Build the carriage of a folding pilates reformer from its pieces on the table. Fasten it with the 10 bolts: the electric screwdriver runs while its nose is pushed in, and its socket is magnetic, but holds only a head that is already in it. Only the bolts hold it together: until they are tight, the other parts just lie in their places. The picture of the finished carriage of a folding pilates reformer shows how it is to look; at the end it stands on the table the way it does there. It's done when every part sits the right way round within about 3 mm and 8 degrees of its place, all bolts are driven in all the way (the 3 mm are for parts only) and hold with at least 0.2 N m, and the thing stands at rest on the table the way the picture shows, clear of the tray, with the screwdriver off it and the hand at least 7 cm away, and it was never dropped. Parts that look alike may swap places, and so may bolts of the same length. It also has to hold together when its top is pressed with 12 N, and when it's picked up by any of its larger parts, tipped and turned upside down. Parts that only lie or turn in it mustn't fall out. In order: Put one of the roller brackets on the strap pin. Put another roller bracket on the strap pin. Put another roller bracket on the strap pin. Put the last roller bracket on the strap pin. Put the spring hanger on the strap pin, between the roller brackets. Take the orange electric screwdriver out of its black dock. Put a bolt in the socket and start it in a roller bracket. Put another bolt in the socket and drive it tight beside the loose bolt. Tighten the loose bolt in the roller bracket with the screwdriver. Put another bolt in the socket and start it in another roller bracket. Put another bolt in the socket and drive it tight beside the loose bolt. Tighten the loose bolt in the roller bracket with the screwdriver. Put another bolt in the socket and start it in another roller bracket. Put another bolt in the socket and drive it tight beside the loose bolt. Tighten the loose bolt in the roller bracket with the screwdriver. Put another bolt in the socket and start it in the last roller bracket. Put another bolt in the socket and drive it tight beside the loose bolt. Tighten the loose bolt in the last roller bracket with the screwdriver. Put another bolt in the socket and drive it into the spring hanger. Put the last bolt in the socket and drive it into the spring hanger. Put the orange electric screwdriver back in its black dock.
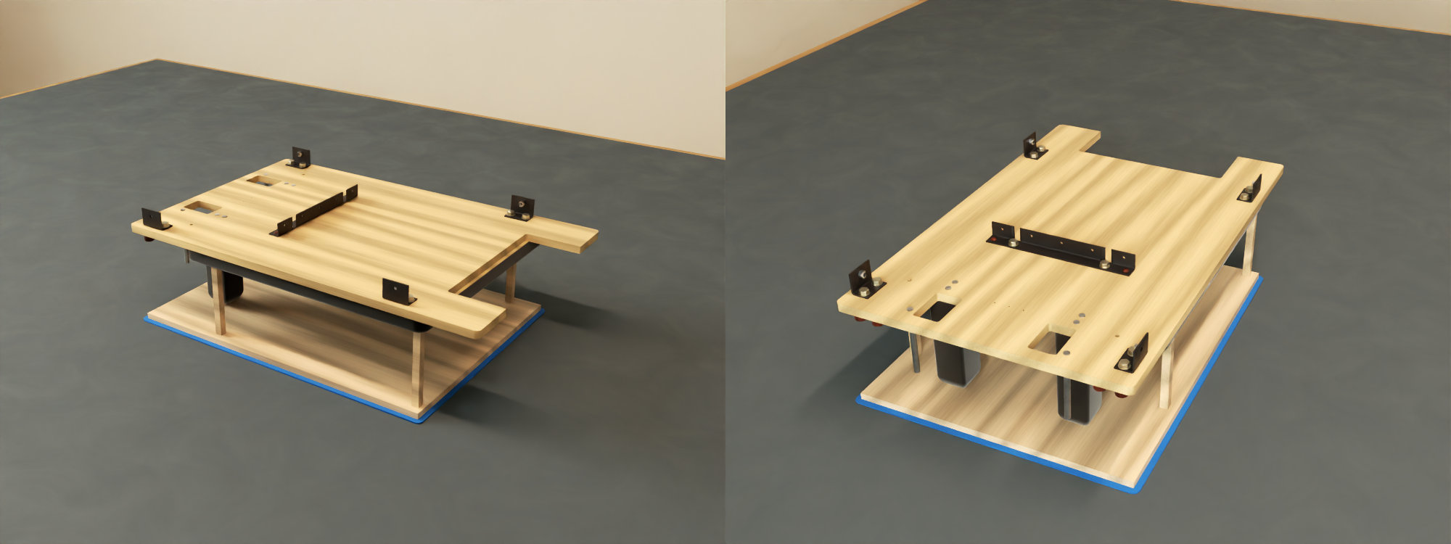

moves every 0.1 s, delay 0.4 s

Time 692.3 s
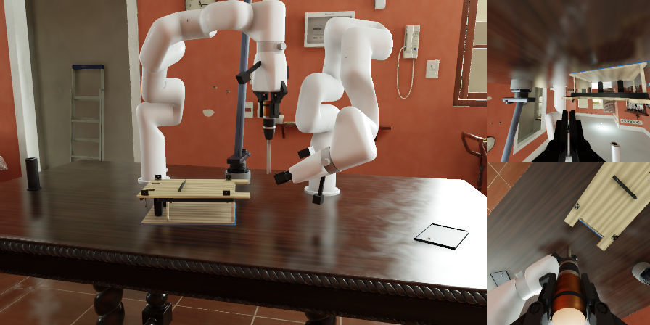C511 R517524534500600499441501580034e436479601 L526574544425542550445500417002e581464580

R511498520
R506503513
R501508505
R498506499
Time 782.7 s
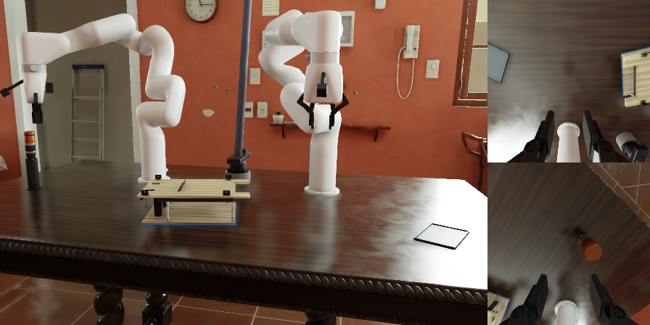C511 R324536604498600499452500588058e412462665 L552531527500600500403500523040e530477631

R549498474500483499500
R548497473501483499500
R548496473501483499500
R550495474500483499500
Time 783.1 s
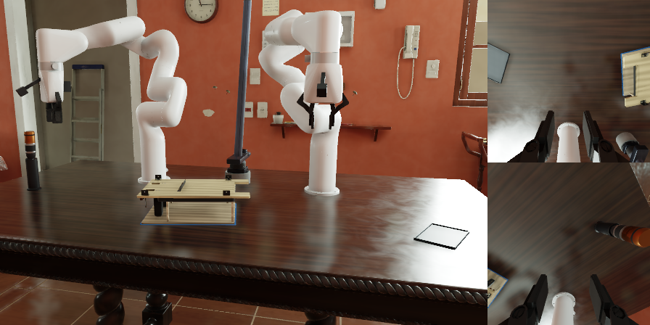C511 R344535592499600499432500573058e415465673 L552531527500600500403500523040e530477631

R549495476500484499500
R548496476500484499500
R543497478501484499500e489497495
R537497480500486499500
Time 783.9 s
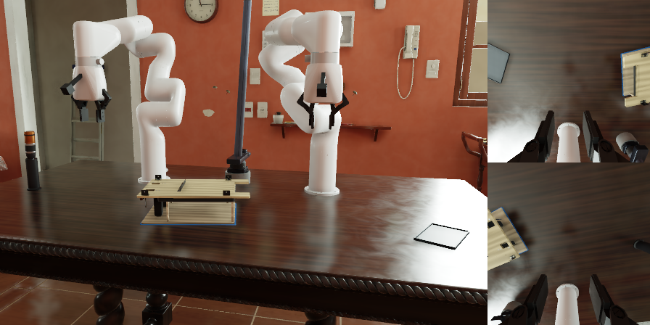C511 R382532571500600501406499534058e410466673 L552531527500600500403500523040e530477631

R508501496
R503500498
hold
hold
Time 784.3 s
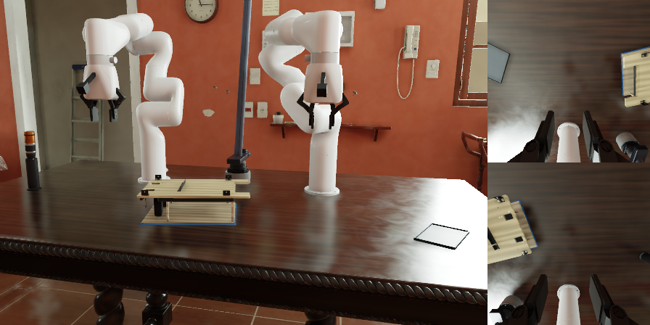C511 R391531566500600501403499523058e409464670 L552531527500600500403500523040e530477631

hold
hold
hold
hold
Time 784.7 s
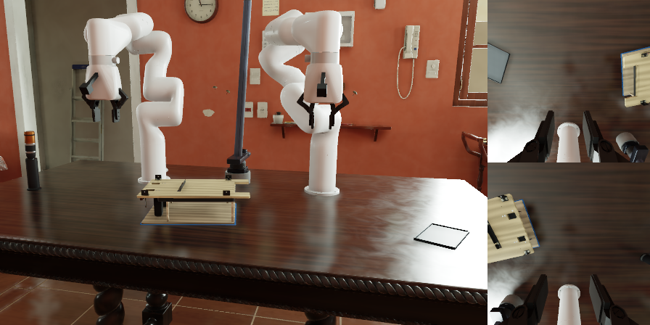C511 R392531566500600501403500523058e409464670 L552531527500600500403500523040e530477631

hold
hold
hold
hold
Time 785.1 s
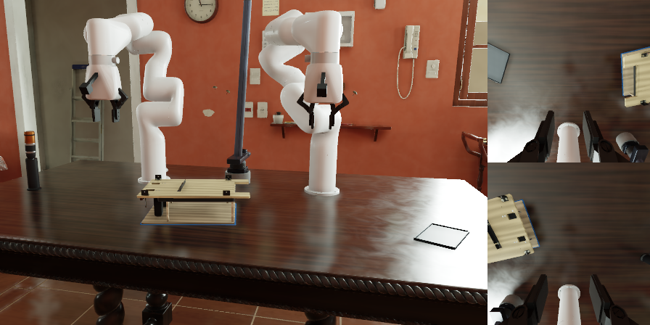C511 R392531566500600501403500523058e409464670 L552531527500600500403500523040e530477631

hold
hold
hold
hold
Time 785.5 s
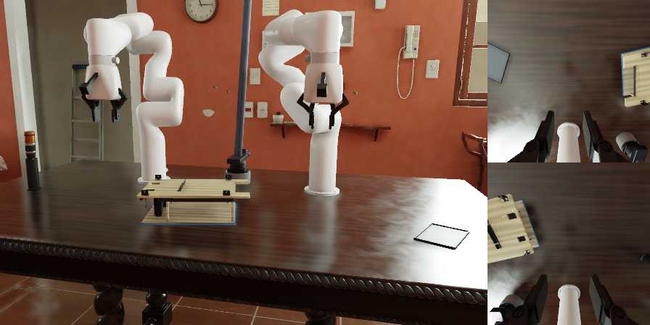C511 R392531566500600501403500523058e409464670 L552531527500600500403500523040e530477631

done
